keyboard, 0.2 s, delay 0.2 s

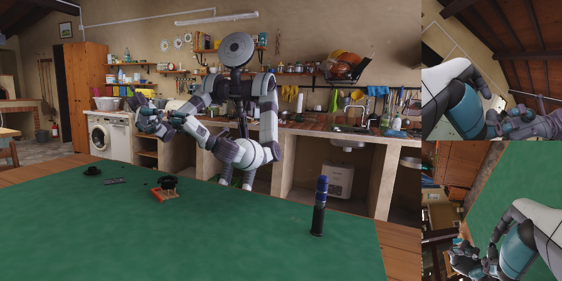R -208 143 1011, 87 0 -49, -35 71 -62, 4, tips 24 40 133, 27 72 135, 9 56 79. L -159 141 980, -87 0 48, 34 70 62, 12, tips 24 -35 133, 26 -81 135, 8 -54 93. Base. Camera 531, 1 21 98, 100 -2 0

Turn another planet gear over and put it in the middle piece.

R> a2 f8 w7 q1 j2 x4 L> d11 f1 s4 k1 l1 x1
